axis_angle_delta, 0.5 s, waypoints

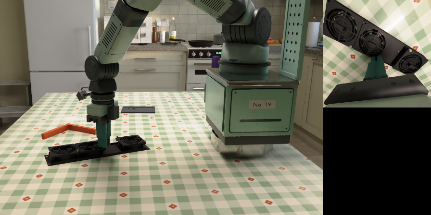R 438 54 43, 0 0 -100, -50 -87 0, 5. Camera 362 1009 400, -10 -96 -25, -100 10 1

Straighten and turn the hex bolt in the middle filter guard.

position: 0.0 0.0 -0.1; rotation: -0.82 -0.53 0.21 0.1; gripper: 1.6
